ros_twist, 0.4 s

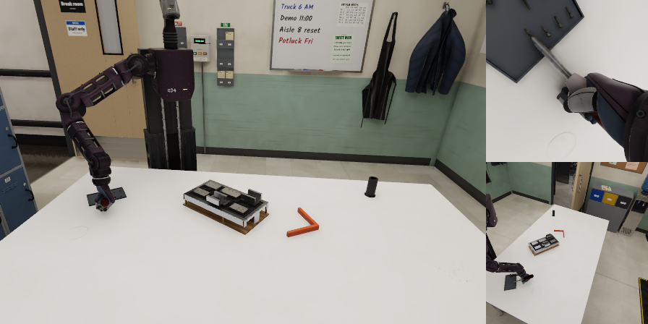R 348 -417 13, 26 -65 -71, 8 75 -66, 0, tips 31 55 85, 16 29 61, 5 27 61, -7 23 58, -17 23 58. Base. Camera 1461 -366 671, -81 43 -41, 46 89 2

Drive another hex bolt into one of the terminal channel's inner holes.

twist: {linear: {x: -0.024, y: -0.008, z: -0.001}, angular: {x: 0.00, y: 0.01, z: -0.05}}
gripper: {position: 0.000}
thumb: {thumb_x: 0.000, thumb_y: 0.000, thumb_z: 0.000}
index: {index_x: 0.000, index_y: 0.000, index_z: 0.000}
middle: {middle_x: 0.000, middle_y: 0.000, middle_z: 0.000}
ring: {ring_x: 0.000, ring_y: 0.000, ring_z: 0.000}
little: {little_x: 0.000, little_y: 0.000, little_z: 0.000}
cmd_vel: {linear: {x: 0.000, y: 0.000}, angular: {z: 0.000}}
